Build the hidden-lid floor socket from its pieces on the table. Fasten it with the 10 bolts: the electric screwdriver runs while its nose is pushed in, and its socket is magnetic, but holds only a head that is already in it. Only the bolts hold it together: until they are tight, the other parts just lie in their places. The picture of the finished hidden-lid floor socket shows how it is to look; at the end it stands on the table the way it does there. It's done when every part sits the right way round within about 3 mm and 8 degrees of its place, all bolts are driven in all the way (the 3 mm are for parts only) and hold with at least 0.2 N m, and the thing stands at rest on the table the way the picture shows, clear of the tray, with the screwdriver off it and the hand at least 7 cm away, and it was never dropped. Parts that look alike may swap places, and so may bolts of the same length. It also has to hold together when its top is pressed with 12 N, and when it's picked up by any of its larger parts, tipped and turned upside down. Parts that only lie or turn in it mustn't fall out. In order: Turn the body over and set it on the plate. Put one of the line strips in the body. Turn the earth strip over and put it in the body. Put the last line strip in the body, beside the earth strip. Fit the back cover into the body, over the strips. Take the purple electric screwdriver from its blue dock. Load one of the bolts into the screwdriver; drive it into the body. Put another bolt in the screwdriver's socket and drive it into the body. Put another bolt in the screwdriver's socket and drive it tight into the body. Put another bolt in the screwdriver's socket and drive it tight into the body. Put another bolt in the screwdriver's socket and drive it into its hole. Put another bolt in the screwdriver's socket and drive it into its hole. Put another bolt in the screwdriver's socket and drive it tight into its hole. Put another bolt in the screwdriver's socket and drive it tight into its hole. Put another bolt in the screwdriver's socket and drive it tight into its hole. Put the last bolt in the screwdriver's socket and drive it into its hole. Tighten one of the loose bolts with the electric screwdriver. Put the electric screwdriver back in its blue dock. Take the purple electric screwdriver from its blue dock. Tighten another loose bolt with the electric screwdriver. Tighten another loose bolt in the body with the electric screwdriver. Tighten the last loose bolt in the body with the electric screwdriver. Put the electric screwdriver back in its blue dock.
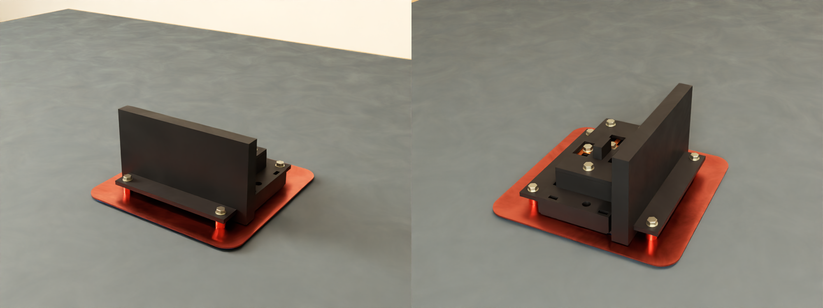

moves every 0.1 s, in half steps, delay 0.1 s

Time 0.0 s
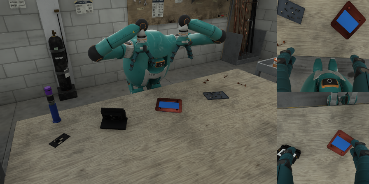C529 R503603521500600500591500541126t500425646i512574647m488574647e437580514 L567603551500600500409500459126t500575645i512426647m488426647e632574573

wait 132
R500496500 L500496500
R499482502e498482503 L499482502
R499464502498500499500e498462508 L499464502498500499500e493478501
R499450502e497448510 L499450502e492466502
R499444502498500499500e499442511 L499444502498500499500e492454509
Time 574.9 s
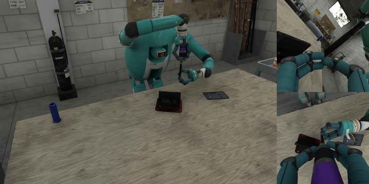C529 R565601543504600503598495521021t500480645i512516645m488520645e490552527 L564636544408497462476427564000t500506629i512494630m488496630e642636637

L502508501
L501510503
L497512501
L498512499
L500510500
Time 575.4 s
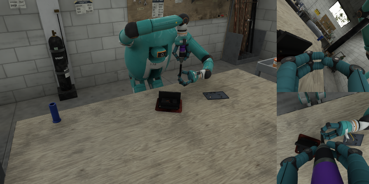C529 R565601543504600503598495521021t500480645i512516645m488520645e490552527 L564638544408497462476427564000t500506629i512494630m488496630e641637638

L504508500
L513506505
L520504509
L514502508
hold
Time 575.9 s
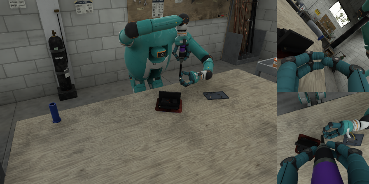C529 R565601543504600503598495521021t500480645i512516645m488520645e490552527 L567640546408497462476427563000t500506629i512494630m488496630e641637639

hold
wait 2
Lt500499500m500501500
hold
hold
Li500503498m500502499
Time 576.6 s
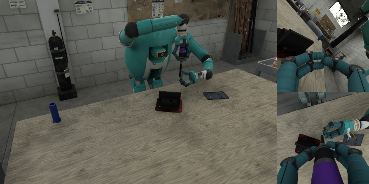C529 R565601543504600503598495521021t500480645i512516645m488520645e490552527 L567640546408497462476427564000t500506629i512494630m488496630e642637640

hold
hold
Lt500498499
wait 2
L497500498498500503500
L495500497496500507500
L493502496495500509500
L492500493494500510500
Rt500528487 L492488493496500511500
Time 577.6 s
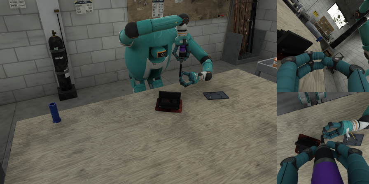C529 R565601543504600503598495521021t500480645i512516645m488520645e490552527 L566640545408492462479427565000t500506629i512494630m488496630e639640639

L494474494497500510500
L497476498497500505500
L497486498
L498494499
L500494500
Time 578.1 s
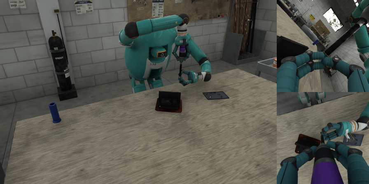C529 R565601543504600503598495521021t500480645i512516645m488520645e490552527 L564635544409485462484428568000t500506629i512494630m488496630e636642638

R500500500
L499496497
R500500500499500502500 L498496499
L497498501
L500500504
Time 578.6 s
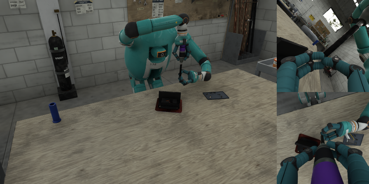C529 R565600543504600502598496521021t500480645i512516645m488520645e490552527 L564634544409485462484428568000t500506629i512494630m488496630e636642638

L501500507
R500500500 L502500504
L505500498
L505498496e502492497
Rm500473487 L500498496
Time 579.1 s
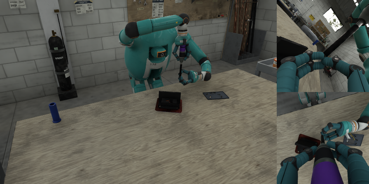C529 R566601543504600503598496521021t500480645i512517646m488520645e491552527 L565634544409485463484428568000t500506629i512494630m488496630e637642639

R499500502500484500500
R499502502500462500500 L500502500
R499498502499452502500
R499498502499450502500
R499498502500450500500
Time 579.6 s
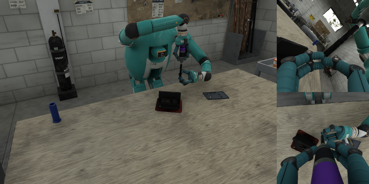C529 R565600543503600503590496543021t500480645i512516646m488520645e491553527 L565634544409485463484428568000t500506629i512494630m488496630e637641638

R498498499502450501500
R498498499501450503500
R497500501499450502500e504504500 L502500501
R500500500500450500500
R501498498502450501500 Li500502499
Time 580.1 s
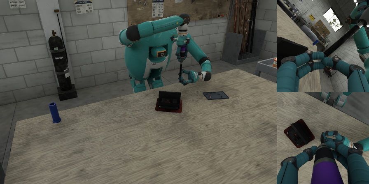C529 R565600543502600503560496580021t500480645i512517646m488520645e492556526 L565634544409485462484428568000t500506629i512494630m488496630e637641638

R499502497501450503500
R498498499499452502500
R497498501499484502500
R499498502501526503500e499490502
R499498502501548503500
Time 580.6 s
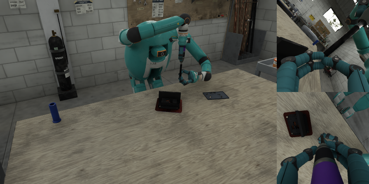C529 R565601543501600504526496596021t500480645i512516646m488520645e493558526 L565634544409485462484428568000t500506629i512494631m488496630e636641638

R499498502499550502500
R499496502499550502500
R497500501502550501500 L500500500
R497500501502550501500e494488503
R500500500501550503500 Le499496502
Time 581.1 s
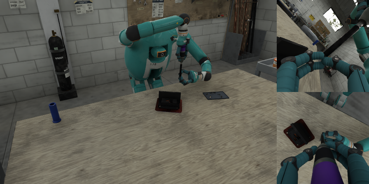C529 R565600543503600504567495575021t500480645i512516646m488520645e492556526 L565634544409485463484428568000t500506629i512494631m488496630e637641638

R502500501501550503500e500486504
R501506503501550503500 L499506502e504508500
R501488503498550499500e495480504
R499502502502548501500
R500492500500532500500
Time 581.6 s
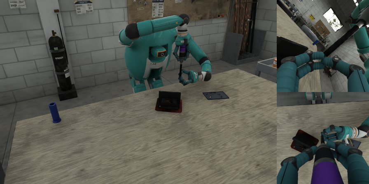C529 R565601543503600502594496535021t500480645i512516646m488520645e491553527 L564635544409485462484428567000t500506629i512494631m488496630e637641638

hold
R499500502500502500500
hold
hold
hold
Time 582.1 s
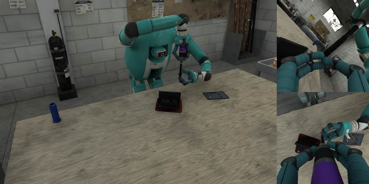C529 R565600543504600502598495521021t500480645i512516646m488520645e490552527 L565634544409485462484428568000t500506629i512494631m488496630e637641638

L500500500
L500502500
L500504500
L500506500
R500498500502500501500 L502508501
L500512500
L500512500
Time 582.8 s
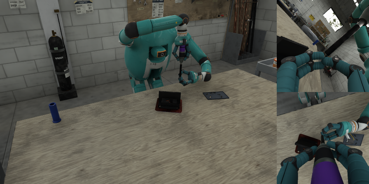C529 R565601543504600502598496521021t500480645i512516646m488520645e490552527 L565636544409485462484428568000t500506629i512494631m488496630e636642638

L502510501
L507508504
Rt500528486 L516504509t500498499
L520500509
hold
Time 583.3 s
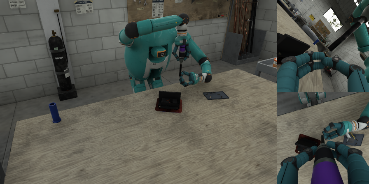C529 R565601543504600502598496521021t500480645i512516646m488520645e490552527 L567638545409485462484428568000t500505629i512495630m488496630e636642640

L503500502
hold
hold
hold
hold
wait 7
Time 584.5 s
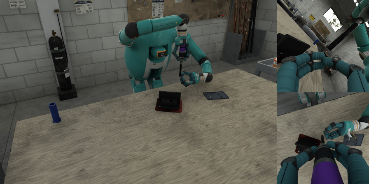C529 R565601543504600502598496521021t500480645i512516646m488520645e490552527 L568638545409485462484428568000t500505629i512495630m488496630e637642640

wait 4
L502500501t500499499
R497496498 L510502503t500501500i500499500m500499500
R489498496 L521504507t500505500i500496500m500495500
R475506488 L537508512505500498500t500507501i500493501m500492501
R462516478 L552510513516502495500
R447528468e444514489 L559508513530504492500
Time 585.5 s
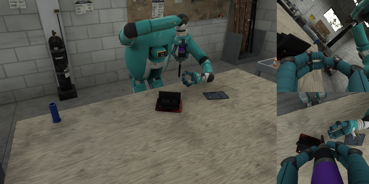C529 R561602541504600502598496521021t500480645i512516646m488520645e485554526 L574639547408487462484426565002t500510629i512491630m488491630e640639644

R437538462 L560506508543506490500
R430544458 L557506500556506486500
R430546461501500503500 L554506489564504481500
R435550465 L555506488567500478500e546402467
R442554469 L554504489569494479500
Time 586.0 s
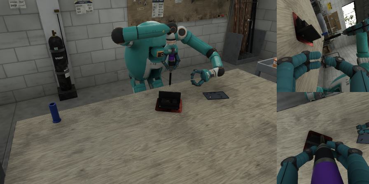C529 R544614531503600503598497521021t500480645i512516646m488520645e466561524 L590642548407517467475406524007t500512630i512488631m488488631e654617639

R455552474 L553502488567490478500
R469548482e469516503 L551504487566486477500
R482536492 L553504488565482475500
R492524498 L554504487561480473500
R498514499 L554508487560476472500
